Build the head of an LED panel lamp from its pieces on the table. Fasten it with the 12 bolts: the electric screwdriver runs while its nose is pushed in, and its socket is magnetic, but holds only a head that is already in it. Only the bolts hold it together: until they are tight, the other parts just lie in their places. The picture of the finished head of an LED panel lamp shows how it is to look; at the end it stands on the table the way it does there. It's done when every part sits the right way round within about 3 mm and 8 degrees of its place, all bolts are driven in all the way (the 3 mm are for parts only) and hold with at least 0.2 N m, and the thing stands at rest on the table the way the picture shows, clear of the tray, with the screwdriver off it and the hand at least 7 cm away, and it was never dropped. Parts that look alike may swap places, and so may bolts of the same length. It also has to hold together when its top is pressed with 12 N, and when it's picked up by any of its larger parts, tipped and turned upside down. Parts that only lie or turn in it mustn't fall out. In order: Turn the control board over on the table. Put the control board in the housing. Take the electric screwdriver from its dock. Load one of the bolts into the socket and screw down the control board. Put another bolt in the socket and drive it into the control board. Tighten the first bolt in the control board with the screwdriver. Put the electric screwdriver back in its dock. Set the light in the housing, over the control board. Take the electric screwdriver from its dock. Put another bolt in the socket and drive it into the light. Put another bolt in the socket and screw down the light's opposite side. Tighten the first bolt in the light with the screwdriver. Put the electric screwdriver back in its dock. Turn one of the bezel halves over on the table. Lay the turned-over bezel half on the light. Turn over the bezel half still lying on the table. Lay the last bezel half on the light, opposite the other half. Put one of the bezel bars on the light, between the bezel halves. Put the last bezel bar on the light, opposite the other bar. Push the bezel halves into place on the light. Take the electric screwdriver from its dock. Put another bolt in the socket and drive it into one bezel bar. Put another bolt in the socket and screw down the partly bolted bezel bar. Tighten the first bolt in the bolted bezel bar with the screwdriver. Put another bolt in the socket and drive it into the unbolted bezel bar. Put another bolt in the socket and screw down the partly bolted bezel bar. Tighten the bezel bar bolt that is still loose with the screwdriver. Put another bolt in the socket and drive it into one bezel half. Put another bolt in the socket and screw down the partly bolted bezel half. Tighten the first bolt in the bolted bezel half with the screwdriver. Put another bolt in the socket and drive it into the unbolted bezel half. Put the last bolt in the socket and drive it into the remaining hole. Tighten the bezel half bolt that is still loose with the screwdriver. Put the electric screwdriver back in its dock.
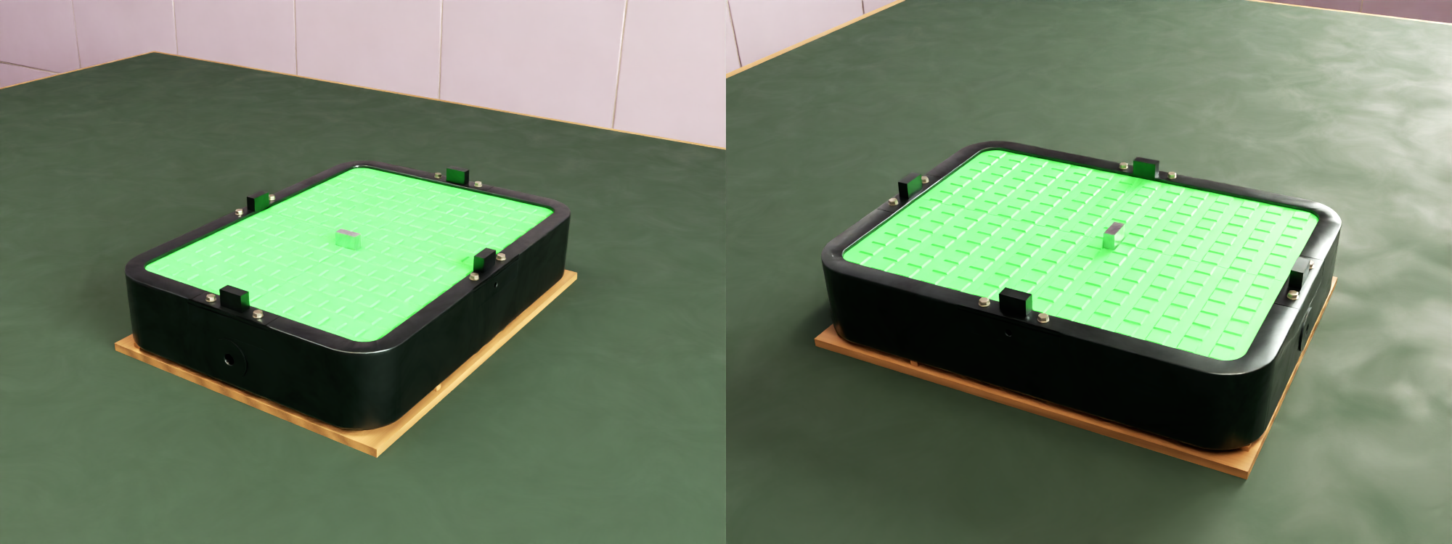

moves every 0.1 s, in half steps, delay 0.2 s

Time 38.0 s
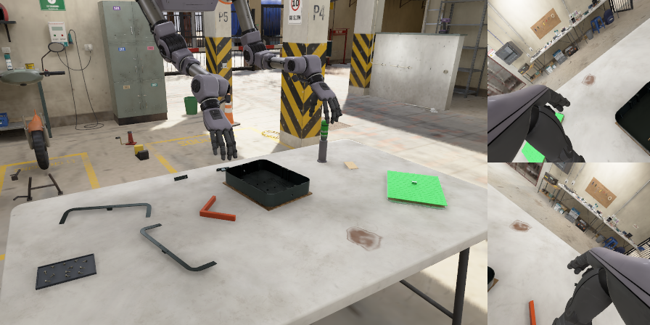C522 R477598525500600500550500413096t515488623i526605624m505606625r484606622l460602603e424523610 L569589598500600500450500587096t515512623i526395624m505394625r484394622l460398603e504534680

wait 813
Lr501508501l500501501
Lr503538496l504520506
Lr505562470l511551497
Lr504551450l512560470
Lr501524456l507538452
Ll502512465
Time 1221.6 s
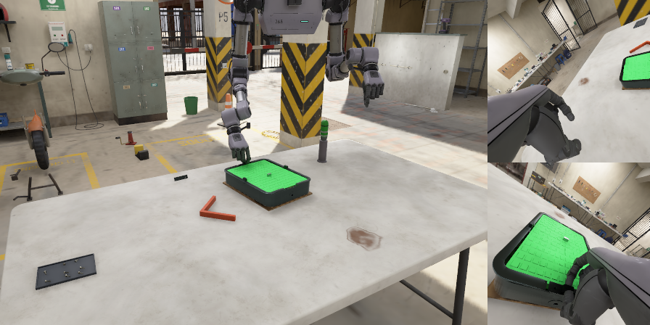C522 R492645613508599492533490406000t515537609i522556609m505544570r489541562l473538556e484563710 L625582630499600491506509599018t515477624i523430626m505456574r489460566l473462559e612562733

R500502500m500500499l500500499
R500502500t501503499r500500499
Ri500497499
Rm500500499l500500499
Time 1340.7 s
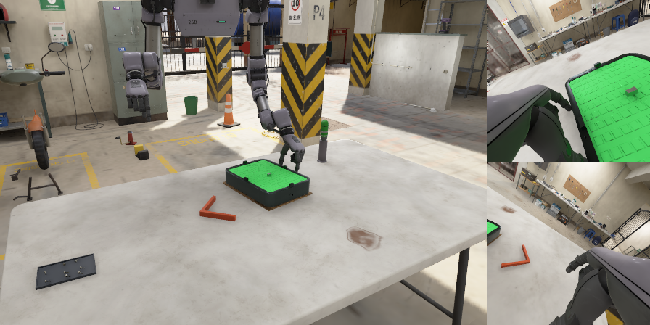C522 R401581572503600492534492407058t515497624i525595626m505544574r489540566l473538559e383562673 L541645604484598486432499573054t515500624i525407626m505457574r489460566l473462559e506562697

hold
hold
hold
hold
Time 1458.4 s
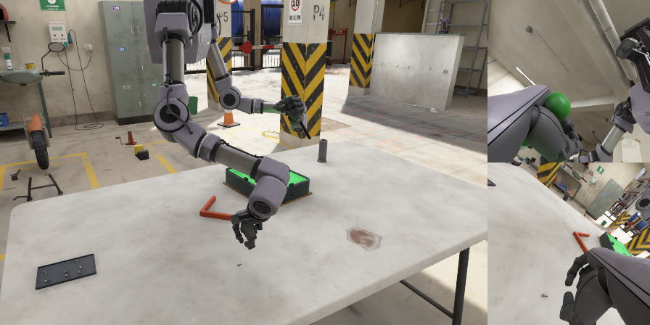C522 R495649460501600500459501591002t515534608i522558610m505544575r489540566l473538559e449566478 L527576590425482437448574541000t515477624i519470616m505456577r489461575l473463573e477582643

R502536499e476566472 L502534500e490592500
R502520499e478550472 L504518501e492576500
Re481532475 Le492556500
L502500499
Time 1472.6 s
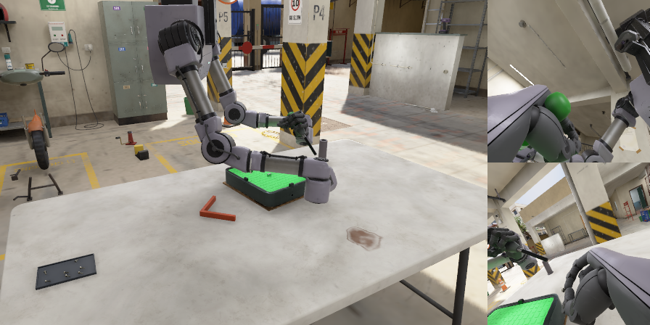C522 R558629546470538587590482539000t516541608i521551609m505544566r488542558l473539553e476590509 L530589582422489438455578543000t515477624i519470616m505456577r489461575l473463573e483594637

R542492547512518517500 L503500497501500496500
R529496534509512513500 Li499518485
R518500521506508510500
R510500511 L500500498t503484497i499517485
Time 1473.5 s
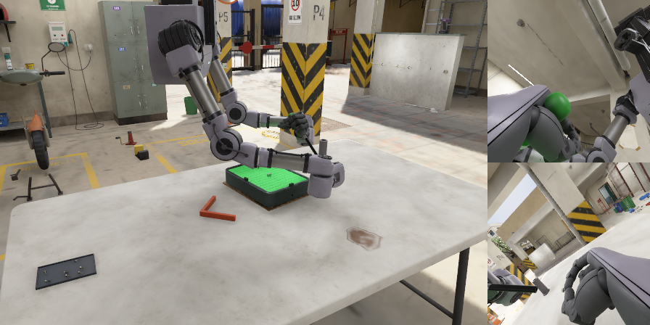C522 R568627558478524595597493524000t516541608i521551609m505544566r488542558l473539553e480591518 L531589582422490438456579543000t515477624i519470616m505457577r489461575l473463573e484593636

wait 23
R500498502
R494492509502500500500
R485482519506498501500
R482480522506498501500
R488486516504500501500
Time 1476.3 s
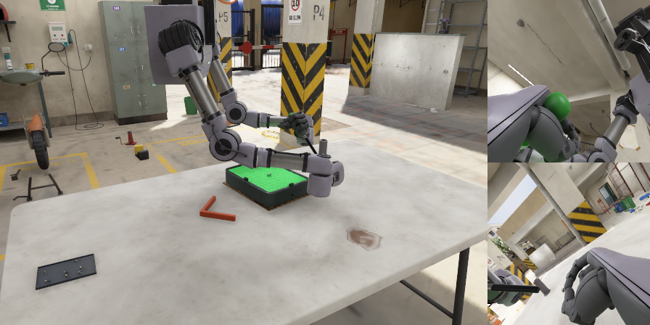C522 R567625560477522595597493525000t516541608i521551609m505544566r488542558l473539553e478592518 L531589582422490438456579543000t515477624i519470616m505457577r489461575l473463573e484593636

hold
R500498500502500500500
hold
hold
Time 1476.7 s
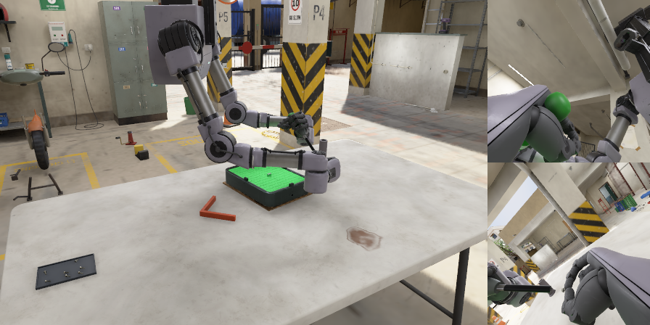C522 R565623562477520595597493525000t516541608i521551609m505544566r488542558l473539553e476593519 L531589582422490438456579543000t515477624i519470616m505457577r489461575l473463573e484593636

hold
hold
hold
Li499517485
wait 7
Ri500496497
hold
hold
hold
hold
R500500502498500500500
R500496502496502501500
R497494503494504501500
R492494506492504500500
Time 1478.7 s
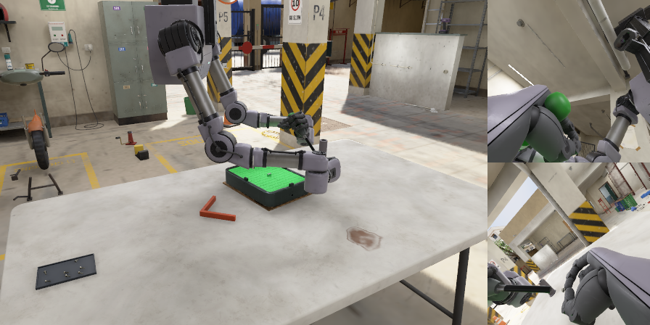C522 R565623562477521595597493525000t516541608i521551609m505544566r488542558l473539553e475594520 L531589582422490438456579543000t515477624i519470616m505457577r489461575l473463573e484593636

R492492508492504500500
R494492507492506500500
R494492507492506500500
R494492507489506502500
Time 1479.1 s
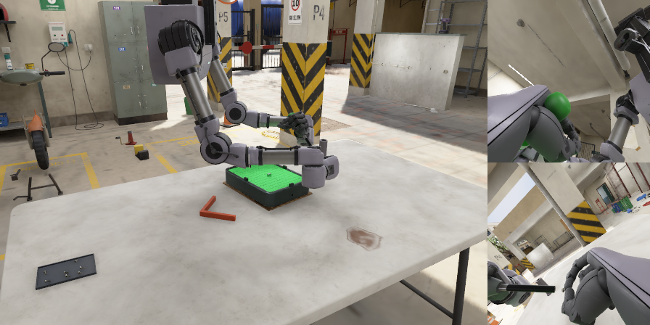C522 R564622563480526594597495522000t516541608i521551609m505544566r488542558l473539553e470596521 L531589582422490438456579543000t515477624i519470616m505457577r489461575l473463573e484593636

R497494505490506500500
R497496505492506500500
R497498503492506500500
R498496501492506500500 Lt504484496
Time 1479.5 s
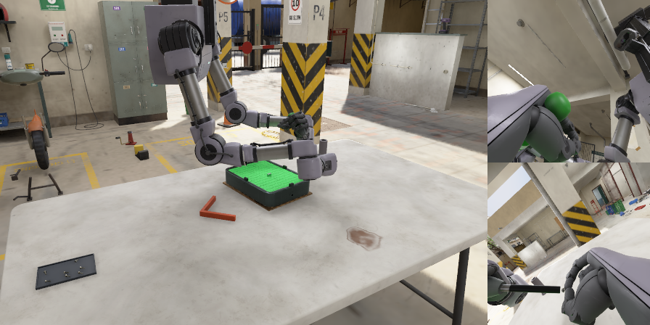C522 R563621564485533593598496518000t516541608i521551609m505544566r488542558l473539553e466597524 L531589582422490438456579543000t515477624i519470616m505457577r489461575l473464573e484593636

R500496502492506498500
R500498502494506499500
R501500502494504501500 Lt504484497i499518484
R501498502494504501500
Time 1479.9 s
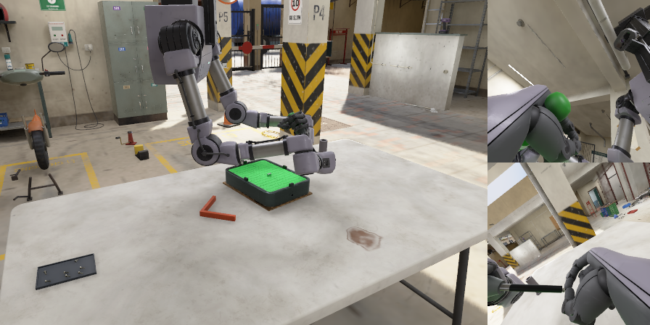C522 R563620565489539592599497513000t515541608i521551609m505544566r488542558l473539553e463598526 L531589582422490438456579543000t515477623i519470616m505457577r489461575l473463573e483593636

R501498502494504499500
R499500504494504499500 Li499517485
R499500504494504501500
R500500502494504501500
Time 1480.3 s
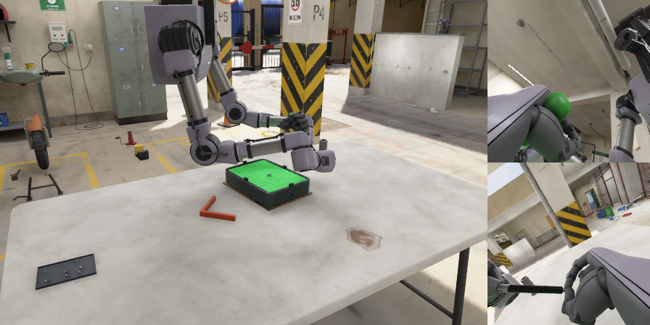C522 R563620565492543590599497510000t515541608i521551609m505544566r488542558l473539553e462599529 L531589582422490438456579543000t515477623i519470615m505457577r489461575l473463573e484593636

R500500500494504499500
R500500500494504499500t502502499
R500498502492504500500
R500498502492506500500
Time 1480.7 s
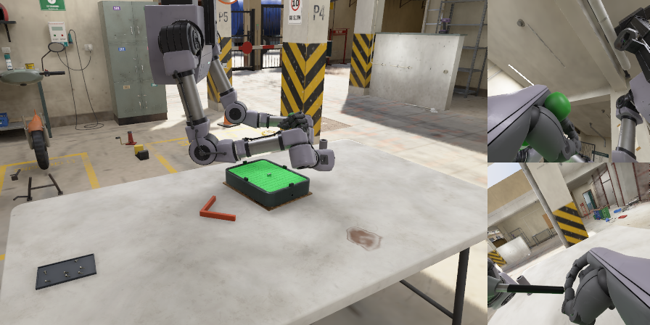C522 R563621565495547588600497508000t515541608i521551609m505544566r488542558l473539553e460599531 L531589582422490438456579543000t515477623i519470616m505457577r489461575l473464573e484593636

R500498502492506500500 L500498500499502498500
R498498500490506500500
R498498500490506500500
R498498500492506500500
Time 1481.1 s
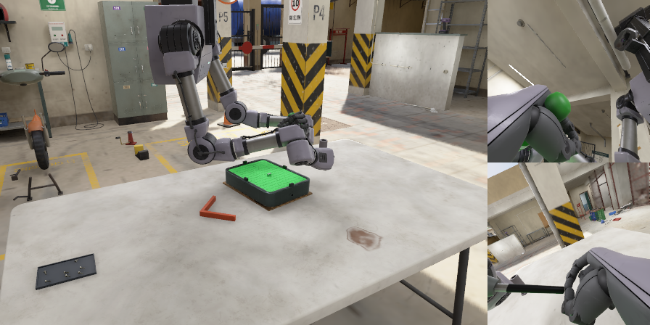C522 R563620565498552585600498504000t516541607i521551609m505544566r488542558l473539553e459599535 L531589582422490439456579543000t515477623i519470616m505457577r489461575l473464573e484593636

R498498500494506501500
Lt503483497
hold
hold
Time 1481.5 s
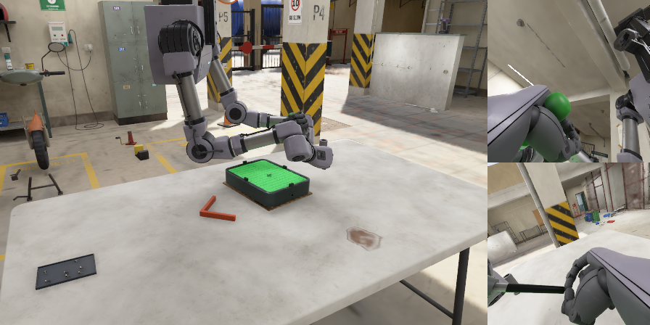C522 R563620565502557582600498499000t516541607i521551609m505544566r488542558l473539553e457600538 L531589582422490439456579543000t515477623i519470616m505457577r489461575l473464573e484593636

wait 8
Ri500496498m500500499l500500499
R500500500498500500500t501502500i500497498
Rt501501500
R502500499498502500500m500500501r500500501l500500501
R503502497498502500500i500498499m500500502 Li499517485
